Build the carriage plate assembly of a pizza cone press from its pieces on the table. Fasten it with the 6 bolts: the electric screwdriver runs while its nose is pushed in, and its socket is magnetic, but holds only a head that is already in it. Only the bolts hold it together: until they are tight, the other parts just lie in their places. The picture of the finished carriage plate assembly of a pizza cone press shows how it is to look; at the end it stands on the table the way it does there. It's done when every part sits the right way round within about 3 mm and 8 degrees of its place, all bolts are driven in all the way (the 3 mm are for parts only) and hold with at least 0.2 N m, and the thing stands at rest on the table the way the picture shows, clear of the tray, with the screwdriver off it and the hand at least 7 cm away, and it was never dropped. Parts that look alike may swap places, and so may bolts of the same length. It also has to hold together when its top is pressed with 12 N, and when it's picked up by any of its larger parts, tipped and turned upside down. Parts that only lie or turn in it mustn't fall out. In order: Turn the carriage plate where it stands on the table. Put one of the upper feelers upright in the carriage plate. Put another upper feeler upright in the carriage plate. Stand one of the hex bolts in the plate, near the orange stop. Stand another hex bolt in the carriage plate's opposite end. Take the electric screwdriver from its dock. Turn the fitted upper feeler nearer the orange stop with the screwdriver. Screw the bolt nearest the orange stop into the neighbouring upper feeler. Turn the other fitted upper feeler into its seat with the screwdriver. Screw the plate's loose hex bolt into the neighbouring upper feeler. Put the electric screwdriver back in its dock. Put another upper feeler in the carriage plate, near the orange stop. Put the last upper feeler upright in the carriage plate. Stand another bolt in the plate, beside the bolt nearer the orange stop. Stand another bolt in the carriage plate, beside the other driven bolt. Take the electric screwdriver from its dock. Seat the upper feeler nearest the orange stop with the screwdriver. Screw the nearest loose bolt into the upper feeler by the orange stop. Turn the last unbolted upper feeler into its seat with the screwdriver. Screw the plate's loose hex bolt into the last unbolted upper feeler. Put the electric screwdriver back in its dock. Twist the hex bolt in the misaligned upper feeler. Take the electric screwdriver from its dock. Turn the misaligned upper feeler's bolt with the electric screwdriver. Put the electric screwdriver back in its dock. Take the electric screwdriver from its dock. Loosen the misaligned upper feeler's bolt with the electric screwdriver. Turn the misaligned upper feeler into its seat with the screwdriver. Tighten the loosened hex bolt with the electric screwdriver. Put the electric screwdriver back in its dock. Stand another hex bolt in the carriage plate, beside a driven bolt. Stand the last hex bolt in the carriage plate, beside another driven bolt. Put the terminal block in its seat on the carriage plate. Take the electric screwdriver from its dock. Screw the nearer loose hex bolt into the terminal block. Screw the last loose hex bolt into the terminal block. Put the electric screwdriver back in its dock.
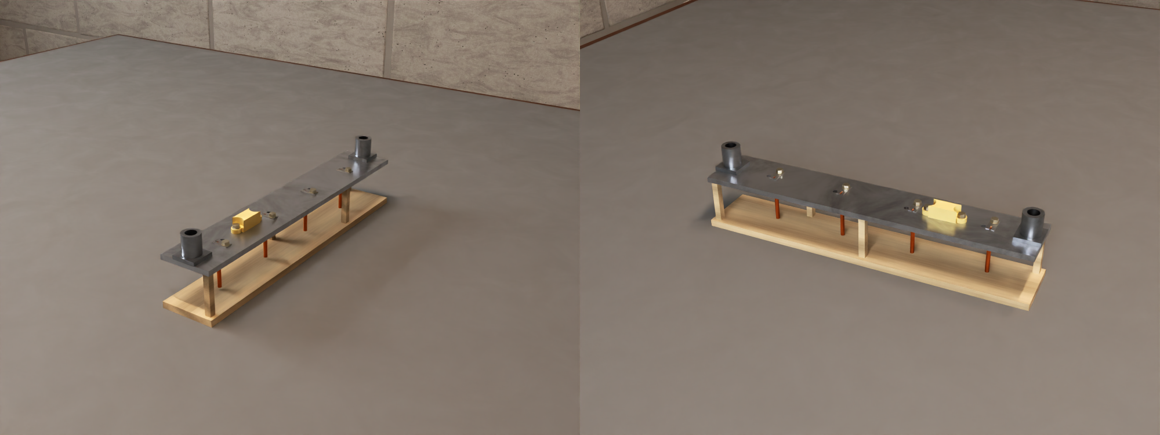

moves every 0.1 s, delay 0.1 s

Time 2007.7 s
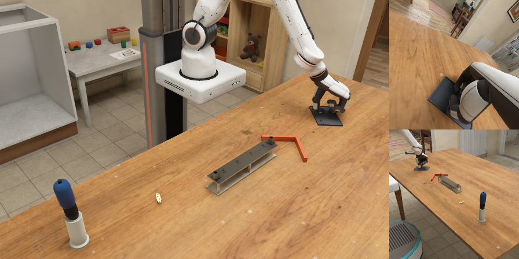C534 R638680551498600500600502506004t524548654i525586657m508562605r486558593l469556585e546536576

R499494500
R498491500
R498491500
R499493500
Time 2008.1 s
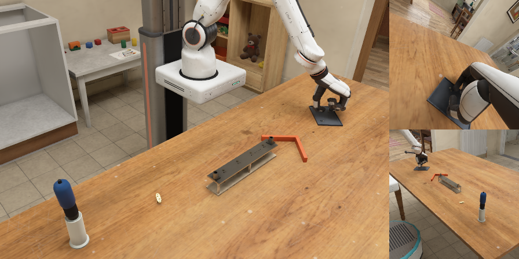C534 R637678551498600500600502506004t524548654i525586657m508562605r486558593l469556585e544535576

hold
hold
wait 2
Rt500501500i500499500
R499497498t500500501
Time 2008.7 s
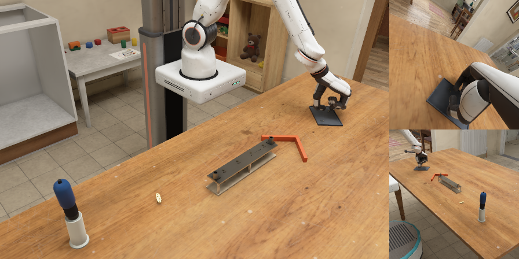C534 R637676551498600500600502506004t524548654i525586657m508562605r486558593l469556585e543535577

R500495496t501500500
R500493492t500502499i500498499m500500499l501500499
R500493490t501505498i501496498m500500496r500500496l501500496
R499493492t500508497i501493497m500500495
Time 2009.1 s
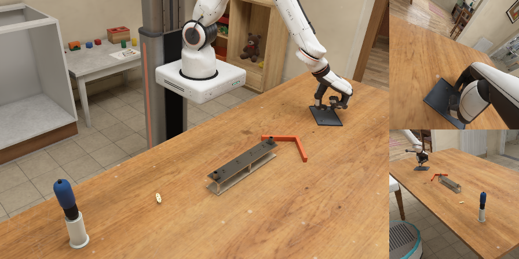C534 R638674549498600500600502506002t524550654i525584656m509562605r486558593l470556584e543535576

R499495495t501508497i501492497m500500495r500500496l501501496
Rm500500495r500500496l501501496
Rt499495503i499504503m500500503r500500503l500500503
Rm500500507r500498504l500498504
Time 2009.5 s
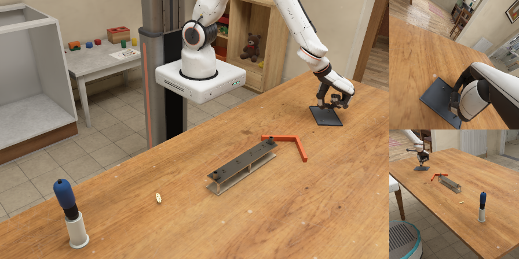C534 R638673547498600500600502507000t525558651i527577653m509562598r486557587l470557579e542534576

Rt499494503
Rr500500503l500500502
hold
hold
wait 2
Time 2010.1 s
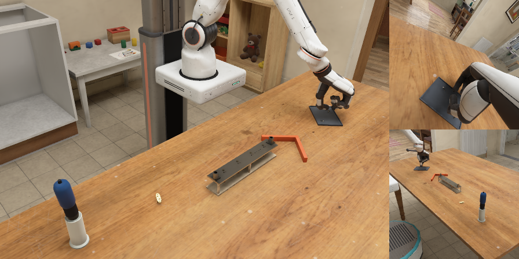C534 R638673547498600500600502506000t524551655i525583657m509561605r486557594l470555585e542534576

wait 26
R499499501
R500500503t500499500i500501500
R502502507
R503504511
R504504513499500500500t500498500i499501500
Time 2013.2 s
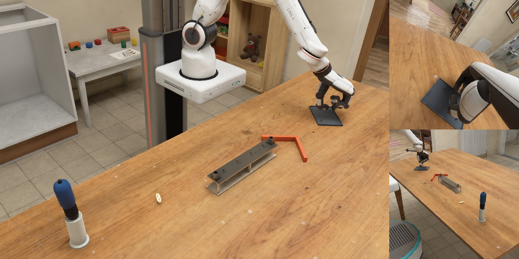C534 R639674549498600500600502506001t524550655i526584657m509561605r486557594l470555585e543535576

R505504513i500501500
R504503511
R501503507
R500503504
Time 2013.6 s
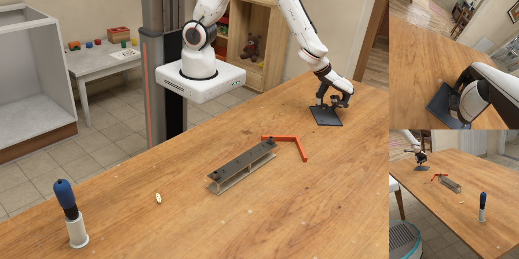C534 R641676553498600499600502506003t524548655i526585657m509562605r486557594l470555585e545535578

R499503502
R499503500
R498504499
R499504500
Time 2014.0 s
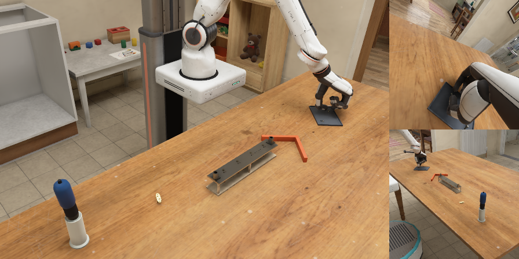C534 R641678554498600499600502506004t524548655i526585657m509562605r486557594l470555585e546536578

R499502501
hold
hold
hold
hold
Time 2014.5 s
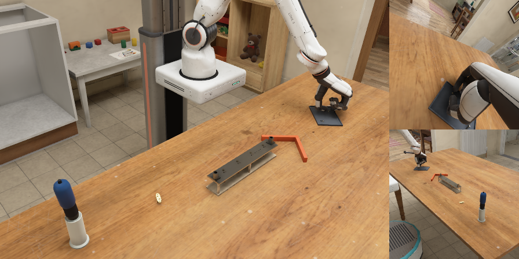C534 R641679555498600499600502506004t524548655i526585657m509562605r486557594l470555585e547536577

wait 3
R499500500501500500500
hold
R498500500
R497499500
R496499500i499501500
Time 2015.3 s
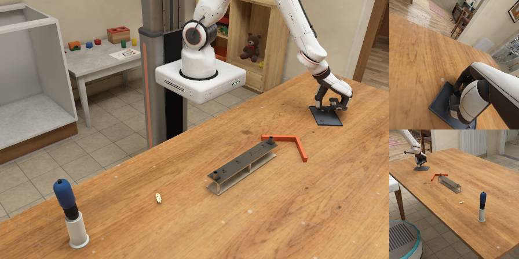C534 R641679555498600500600502506003t524548655i526585657m509562605r486557594l470555585e547537577

R495500500
R495500500
R495500499
R496499499
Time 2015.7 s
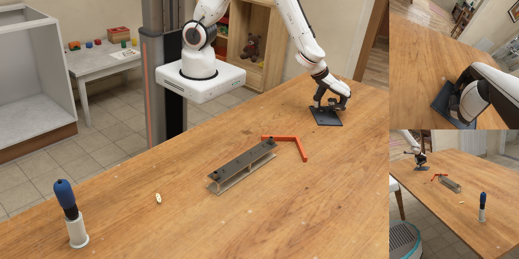C534 R639680555498600500600502506004t524548655i525586657m509562605r486557594l470555585e546536577

R496500500
R495500500
R495500500
R495500499
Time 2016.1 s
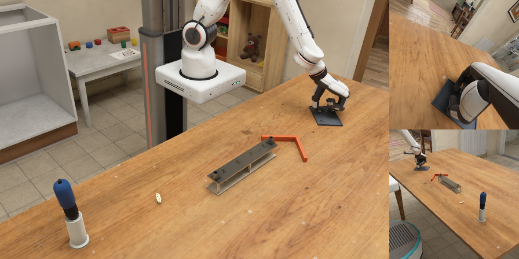C534 R638680554498600500600502506004t524548655i525585657m509562605r486557594l470555585e546536577

R496500499
R495500500
R495500500
R495500500
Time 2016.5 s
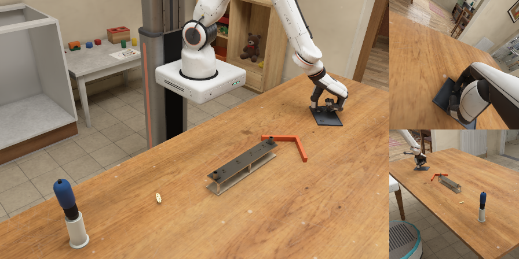C534 R636680554498600500600502506004t524548655i525585657m509562605r486557594l470555585e545535577

R496499500
R496499500
R496500500
R496500500
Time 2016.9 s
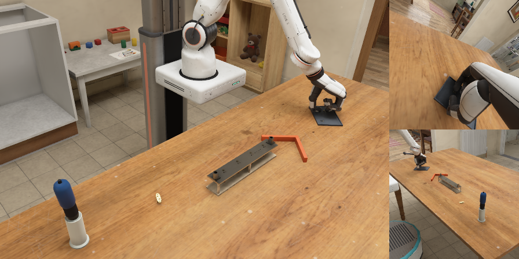C534 R635680554498600500600502506004t524548655i525585657m509562605r486557594l470555585e544535577

hold
hold
hold
hold
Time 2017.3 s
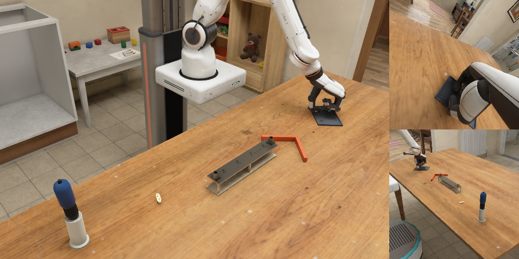C534 R634680554498600500600502506004t524548655i525585657m509562605r486557594l470555585e544535577

R499499500
R499497500
R499495500
R499490499
R499488496499500500500t500501499i500499499
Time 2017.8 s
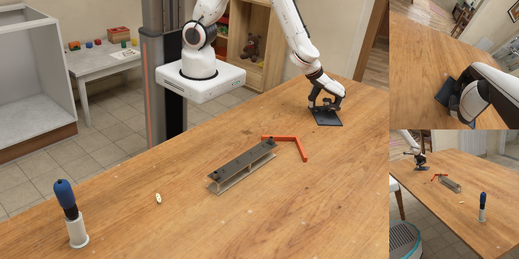C534 R634679554498600500600502506004t524548655i525586657m509562605r486557594l470555585e543534577

R500488491t501503499i501497499m500500499r500500498l500500499
R500490488t501506498i501495498m500500496r500500496l501500496
R500492490t501508497i501492497m500500495r500500496
R500495494t501508497i501492496m500500495r500500496l501501496
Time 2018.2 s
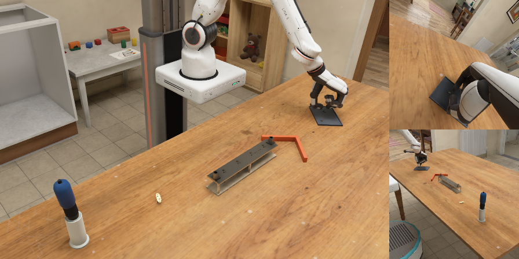C534 R634674551498600499600502506000t525551654i526583656m509562604r486557592l470555583e541533578

R499498497i501495498m500500495r500500496l501501496
Rt499495503i499505503m500500503r500500503l500500503
R499499500m500500507r500501505l500499502
Rt499494503
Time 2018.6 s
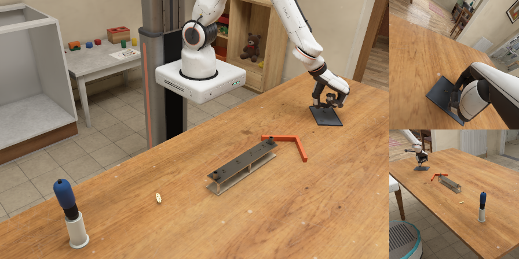C534 R634673549498600499600502506000t525557652i527578654m509561598r486557588l470556579e540533577

Rr500500503l500500503
Rl500500503
Rr500500501
hold
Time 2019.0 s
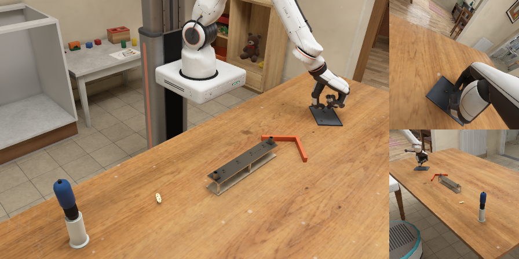C534 R634673549498600499600502506000t524551655i526583657m509561605r486557594l470555584e540533577

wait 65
B499500500
B491497500
B478493500
B464488500
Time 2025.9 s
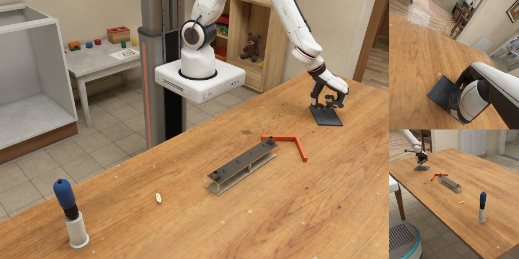C534 R634674549498600499600502506000t524551655i526583657m509561605r486557594l470555585e539533578

B453485501
B447484501
B447484501
B451484500
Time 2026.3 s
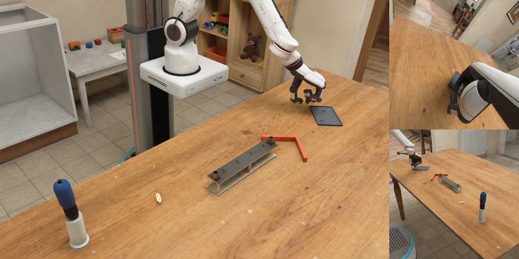C534 R613673561498600499600502507000t524551655i526583657m509561605r486557594l470555585e521533588

B459487500
B471491501
B485495501
hold
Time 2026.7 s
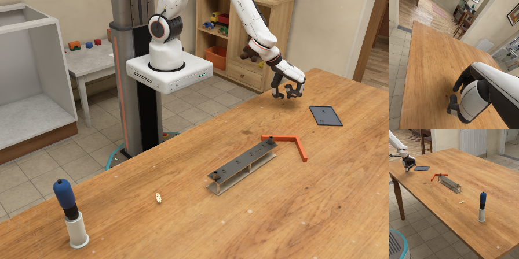C534 R599673569498600499600502507000t524551655i526583657m509561605r486557594l470555585e505533597

hold
hold
hold
hold
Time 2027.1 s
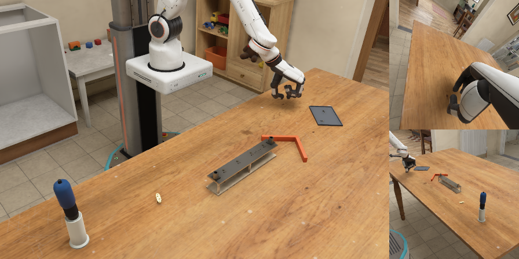C534 R598673570498600499600502507000t524551655i526583657m509561605r486557594l470555585e504533598

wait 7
R499497500
R499493500
R501491499501504500500
R503492498502509500500
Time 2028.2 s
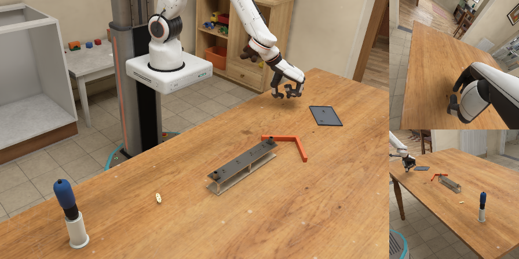C534 R598672570498600499600502507000t524551655i526583657m509561605r486557594l470555585e503533598

R505495498503513500500
R506498498503516500500
R508500497500517499500
R511500497497517499500
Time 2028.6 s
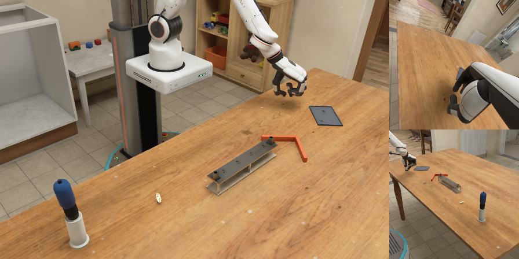C534 R600670569498600504599503488000t524551655i526583657m509561605r486557594l470555585e503532600

R513500496493516500500
R516499495490515500500
R516499496490515500500
R514499496492516499500
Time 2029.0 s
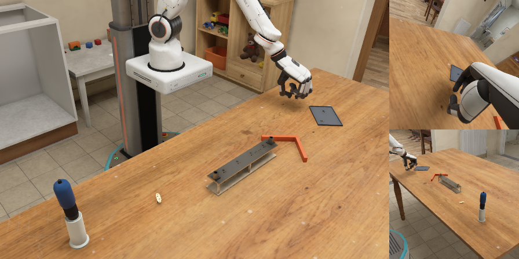C534 R606671566498600496593500464000t524551655i526583657m509561605r486557594l470555585e506533603

R511499496495516498500
R509499496499517497500
R507499497501517495500
R505500498502517495500
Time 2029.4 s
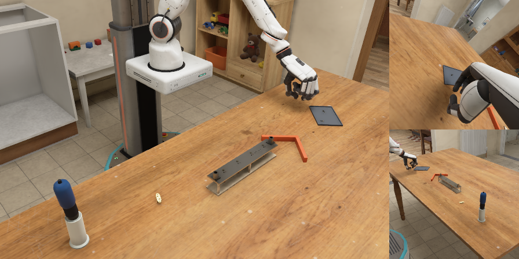C534 R611671564499600491581495441000t524551655i526583657m509561605r486557594l470555585e511535606

R506499498502517495500
R505500498502516495500
R505501498503516494500
R505501498503516494500
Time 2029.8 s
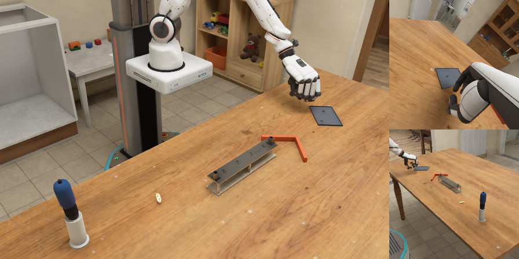C534 R614672563505600494562493422000t524551655i526583657m509561605r486557594l470555585e515537608

R504501498502517494500
R504501498502517494500
R505500498502516494500
R505500498502516494500
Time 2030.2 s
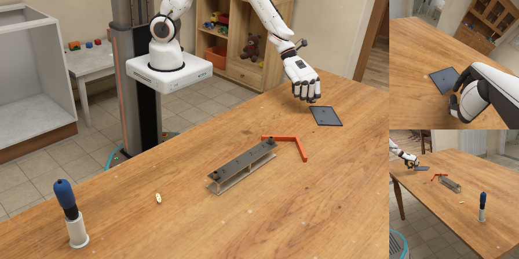C534 R616672562512599496542491410000t524551655i526583657m509561605r486557594l470555585e519539609

R506500499502516493500
R504501499502516493500
R504500499502516493500
R504500499502517493500
